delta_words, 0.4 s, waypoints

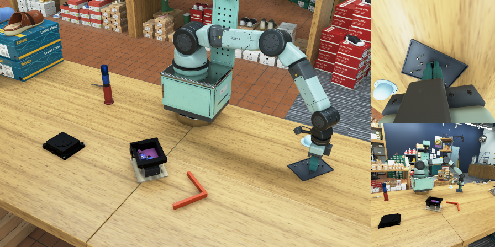R 490 958 1099, 0 100 1, -49 1 -87, 6. Camera 973, 0 57 82, 100 0 0

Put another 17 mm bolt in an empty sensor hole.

R left 1 up 5 away 1 tipaway 0 close 5
